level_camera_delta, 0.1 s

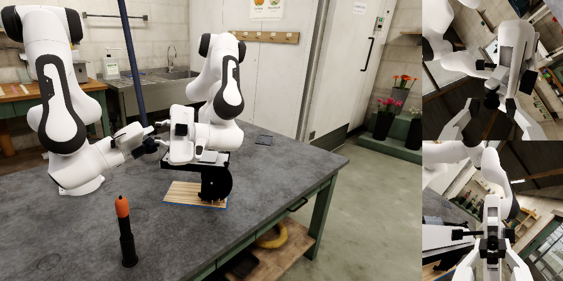R -190 298 731, 75 -28 60, 30 -66 -69, 14. L -161 303 739, -95 -19 -24, 3 73 -68, 37. Camera 649, 1 41 91, 100 -2 0

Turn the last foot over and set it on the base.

R500500500500500500494 L500499501
